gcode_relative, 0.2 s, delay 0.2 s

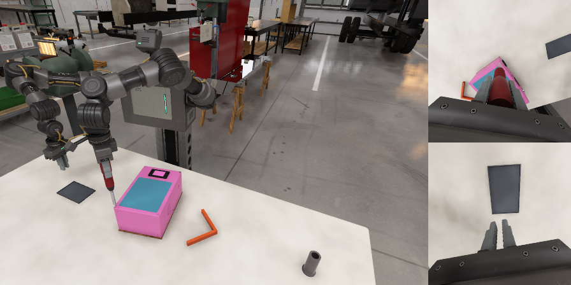R 445 -311 123, 0 0 -100, 100 0 0, 12. L 602 67 307, 1 0 -100, -71 -70 0, 35. Base. Camera 1142 566 838, -83 -19 -53, -25 97 4

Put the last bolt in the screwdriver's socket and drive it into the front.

T2 G91 G1 X0.2 Y0.2 Z-0.5 A0.0 B0.0 C0.0 S22.1
